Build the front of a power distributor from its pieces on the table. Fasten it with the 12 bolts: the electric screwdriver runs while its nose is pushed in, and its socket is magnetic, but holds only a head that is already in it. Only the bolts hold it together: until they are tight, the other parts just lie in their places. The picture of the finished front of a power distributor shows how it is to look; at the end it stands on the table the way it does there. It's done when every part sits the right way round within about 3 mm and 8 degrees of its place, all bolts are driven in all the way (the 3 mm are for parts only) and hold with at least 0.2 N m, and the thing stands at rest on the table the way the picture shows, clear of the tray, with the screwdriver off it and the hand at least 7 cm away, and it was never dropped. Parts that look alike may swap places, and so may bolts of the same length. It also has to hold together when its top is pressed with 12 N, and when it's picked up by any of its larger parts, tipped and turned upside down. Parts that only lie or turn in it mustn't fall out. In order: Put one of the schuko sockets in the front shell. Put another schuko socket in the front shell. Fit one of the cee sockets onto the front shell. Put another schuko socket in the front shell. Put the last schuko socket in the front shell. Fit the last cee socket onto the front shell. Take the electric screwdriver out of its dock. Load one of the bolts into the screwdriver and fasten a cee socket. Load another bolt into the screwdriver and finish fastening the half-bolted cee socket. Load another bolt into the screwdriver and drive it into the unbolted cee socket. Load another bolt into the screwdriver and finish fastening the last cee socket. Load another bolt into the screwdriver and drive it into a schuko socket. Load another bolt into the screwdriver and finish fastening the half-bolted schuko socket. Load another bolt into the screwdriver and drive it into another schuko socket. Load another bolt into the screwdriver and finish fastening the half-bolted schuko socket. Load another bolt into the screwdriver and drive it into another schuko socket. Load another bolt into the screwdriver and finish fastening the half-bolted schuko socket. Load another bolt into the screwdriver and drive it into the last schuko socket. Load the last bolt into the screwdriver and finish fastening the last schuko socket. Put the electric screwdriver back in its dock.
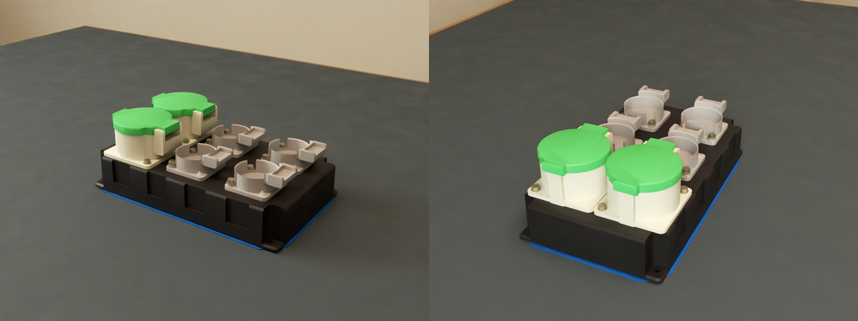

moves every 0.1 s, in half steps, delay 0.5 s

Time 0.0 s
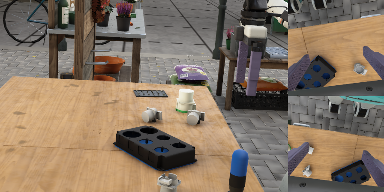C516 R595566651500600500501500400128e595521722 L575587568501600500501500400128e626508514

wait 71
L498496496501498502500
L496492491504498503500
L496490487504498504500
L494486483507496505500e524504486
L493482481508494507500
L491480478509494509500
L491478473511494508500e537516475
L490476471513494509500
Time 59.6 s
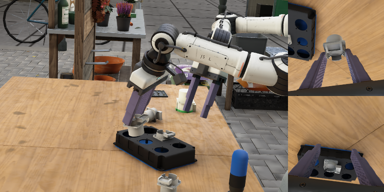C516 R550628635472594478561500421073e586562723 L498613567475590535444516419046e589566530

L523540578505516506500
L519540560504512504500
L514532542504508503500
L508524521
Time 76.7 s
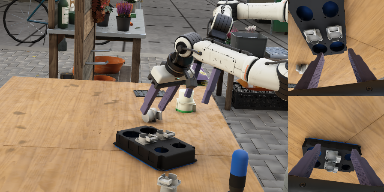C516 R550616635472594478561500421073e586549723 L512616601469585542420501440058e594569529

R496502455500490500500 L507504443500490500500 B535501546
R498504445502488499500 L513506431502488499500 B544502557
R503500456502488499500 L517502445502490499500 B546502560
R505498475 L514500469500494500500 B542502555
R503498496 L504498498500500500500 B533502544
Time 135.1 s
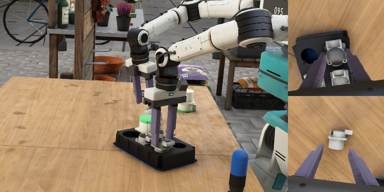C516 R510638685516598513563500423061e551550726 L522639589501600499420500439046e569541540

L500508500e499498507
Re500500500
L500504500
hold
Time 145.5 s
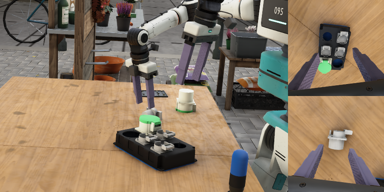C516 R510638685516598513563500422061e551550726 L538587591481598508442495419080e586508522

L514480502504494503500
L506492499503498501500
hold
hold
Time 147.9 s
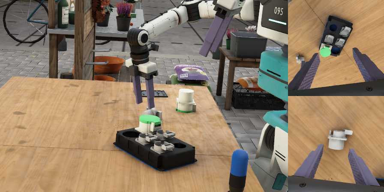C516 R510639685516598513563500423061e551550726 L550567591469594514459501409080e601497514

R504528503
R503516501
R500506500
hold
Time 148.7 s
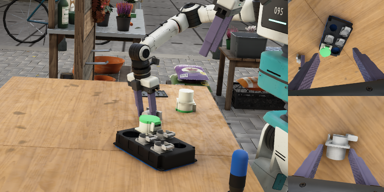C516 R512652687516598514566500425061e551555725 L550567591469594514459501409080e601497514

hold
R502500499500500500460
R500500500500500500490
R501500502500500500490
R500500500500500500490
hold
R500500500
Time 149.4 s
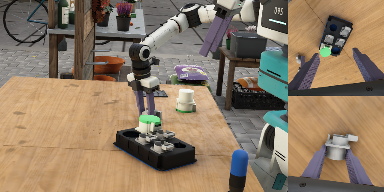C516 R512652687516598514566500425043e551555725 L550567591469594514459501409080e601497514

hold
hold
hold
hold
hold
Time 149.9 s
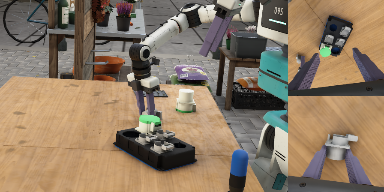C516 R513652687516598514566500425042e551555725 L550567591469594514459501409080e601497514

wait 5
R500494500
R500488500
R501474497
R501460497
R505448487501506497500
R509442473499512494500
R515436454497516490500e488478488
R522434440496522487500
R525436429495528485500
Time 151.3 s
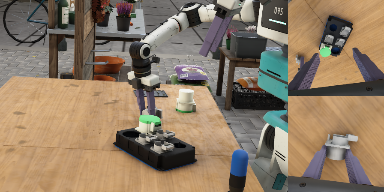C516 R513649687516598514566500425042e552554726 L550567591470594514459501409080e601497514

R526440422496530482500
R525440421496528482500
R525442421496528482500e476486465
R528444421497530481500
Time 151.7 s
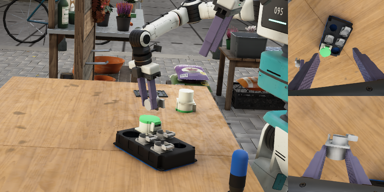C516 R515637681521597512560497420042e551550726 L550567591469594514459501409080e601497514

R528446421499528480500
R528448421499528480500
R526450422501528479500
R526452422501526479500
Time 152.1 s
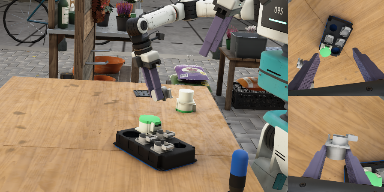C516 R520623665534594503541488410042e546548720 L550567591470594514459501409080e601497514

R526454422500526478500
R525458421502526477500e484494459
R525460421502526477500 Le499498503
R525458421505526478500e488498457
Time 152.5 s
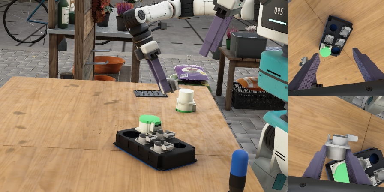C516 R526612648546588493518483403042e542546712 L550567591469594514459500409080e601497514

R525460421505524478500 Le496490502
R526468422504522476500
R526466422504524476500
R526476427505522475500
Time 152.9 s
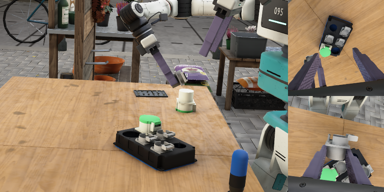C516 R532602631558580484496483401042e538545702 L550567591469594514459500409080e602498514

R522478431505518478500
R516486447503514483500
R510492466503510487500
R505496484
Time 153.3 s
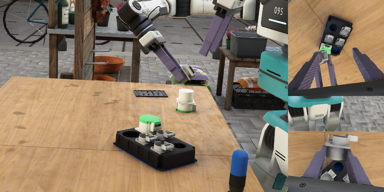C516 R537593613567570475476490404042e535544692 L550567591469594514459500409080e601497514

R502498495
hold
hold
hold
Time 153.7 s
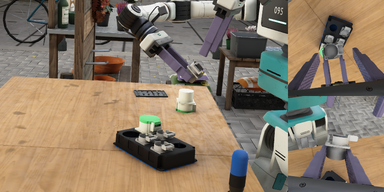C516 R542588599574559468462499408042e534547683 L550567591470594514459501409080e601497514

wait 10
L496508502
L495520503498498501500
L491536504
L488548504500498500500
L487548504500498500500
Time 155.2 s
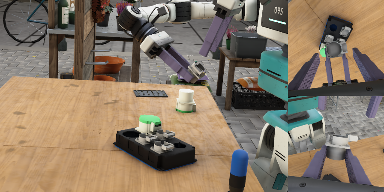C516 R543588597575557467460500408042e534548682 L550567591469594514459501409080e601497514

L487542504
L491528504
L495516503
L496508500
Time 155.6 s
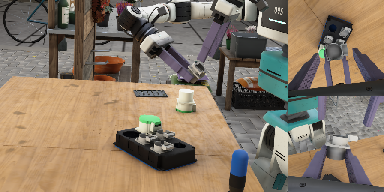C516 R543588597575557467460500408042e534548682 L548573592469594513460500409080e599498515

hold
hold
L501498502500500500460
L501498502500500500460
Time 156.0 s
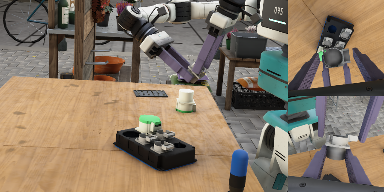C516 R543588597575557467460500408042e534548682 L546581593469594513460500408080e595501516

L500500500500500500460
hold
L502500499500500500460
L502500499500500500490
L500500500500500500490
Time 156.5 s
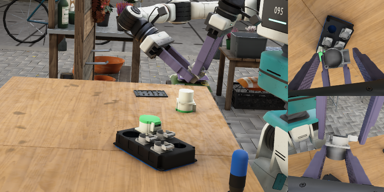C516 R543588597575557467460500408042e534548682 L545582593469594513460500408080e594502516

L500500500500500500490
hold
hold
hold
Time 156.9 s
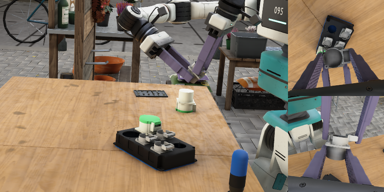C516 R543588597575557467460500408042e534548682 L545581593469594513460500408061e594502516

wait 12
R500500500500502500518
hold
hold
hold
hold
hold
R498498501 L500494500
R493494504 L504488498e510490502
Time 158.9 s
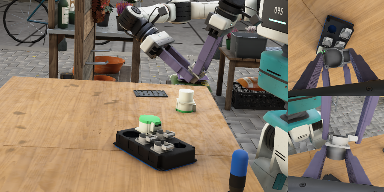C516 R543588597575557467459500409042e534548682 L545582593469594513460500408061e594502516

R486486512 L505482497502498499500
R482480522 L508478498503496496500
R485478537 L506486499505490493500
R497478557 L501502502508484489500
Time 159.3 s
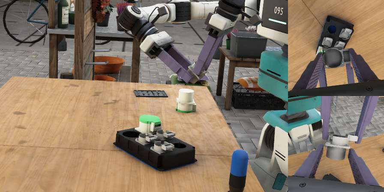C516 R543588597575557467459500409060e534548682 L546582593469594513460500408061e594502516

R511480572 L496520504511478486500
R522486585e517490583 L491532504512474483500
R526494590 L492542506514474479500e478524504
R530502592e528498589 L491544509513474480500
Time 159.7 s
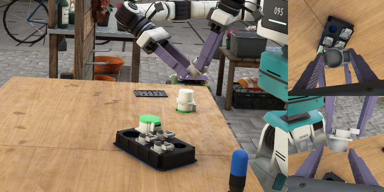C516 R540585600575557466459500409060e534547683 L547578592470594514463502407061e597500516

R529508590 L493544508512472479500
R525506581 L490542507510472479500
R520510564 L490546507510472479500e473524509
R514510542 L493552508508472480500
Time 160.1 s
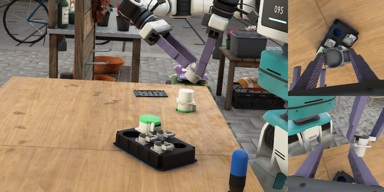C516 R543580617574558466459500409060e536545698 L546582593479596517480513403061e594502516

R507506523 L492552506507474479500
R503504510 L491554504507474479500
L489552505507472479500
L490556507505472478500
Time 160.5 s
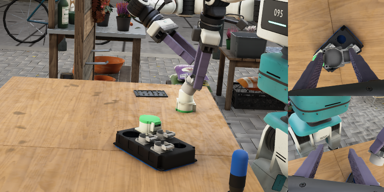C516 R549582635574558466458500409060e544545716 L544593595491597522503523403061e589510517

L491558509504474476500e475540521
L490560507502474477500
L492560506501474479500
L494562505503478483500
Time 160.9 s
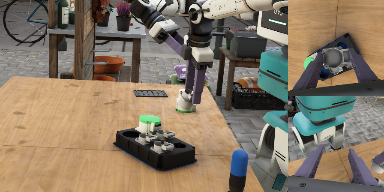C516 R550583640575557466459500409060e547545721 L542604596502596527527526407061e583517520

L494556505503484487500
L497550504501490493500
L498538501e493518512
Re499502498 L500526500
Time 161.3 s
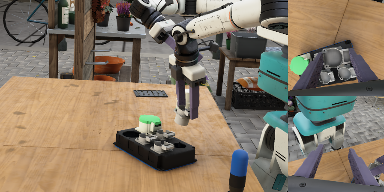C516 R550583640575557467459500409060e547545721 L541617598514594531549520415061e578527524

L500512500500500500500e497506504
hold
hold
hold
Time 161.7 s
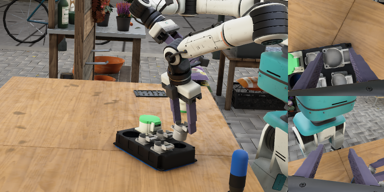C516 R550583639575558467459500409060e547545721 L540629599519592534560516422061e575536527

hold
hold
hold
hold
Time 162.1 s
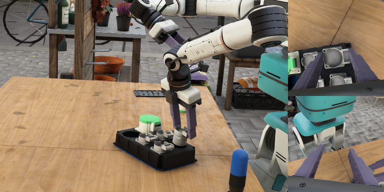C516 R550584639575557467459500409060e547546721 L540632599519592533560516422061e574538528

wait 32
L498502501499500498500
L498506501496500497500
L498510501496500497500
L498512501
L500510500
L500508500
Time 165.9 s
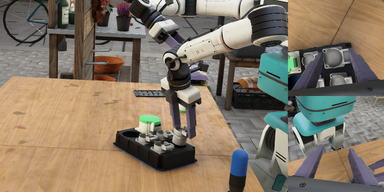C516 R550583639575557467459500409060e547546721 L540632599519592533560516422061e574538528

L501506497
L503504496
L504504494
L505504493
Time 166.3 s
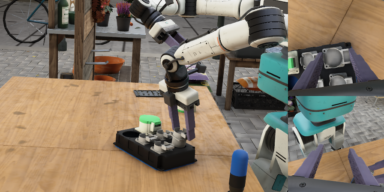C516 R550583639575557467459500409060e547546721 L539634599520593532560514421061e573539530

L503502496496500497500
L502502499493500495500
L500504500488500490500
L500504500486500489500
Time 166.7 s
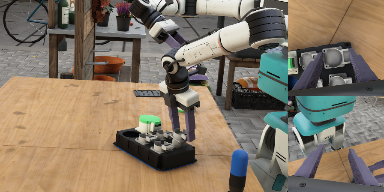C516 R550583639575557466459500409060e547546721 L540635599520593532560514421061e574540530

L501506502487500491500
L501508502488500493500
L501508502490500494500
L500510500
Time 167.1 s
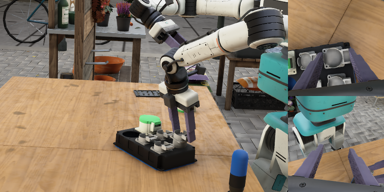C516 R550583640575557466459500409060e547546721 L540635599522593529560511421061e573540531

L500512500
L500510500
L500508500
L500508500
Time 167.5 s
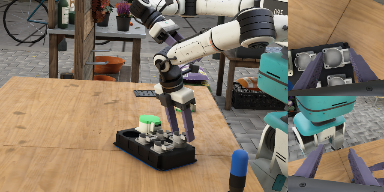C516 R550583639575557467459500409060e547546721 L539636600528594521561500421061e570541538

L500508500
L500508500499500498500
L502508499
L502510499
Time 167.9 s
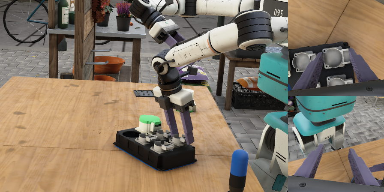C516 R550583639575557467459500409060e547546721 L539638600529594520561499421061e569543541

L502508499
hold
hold
hold
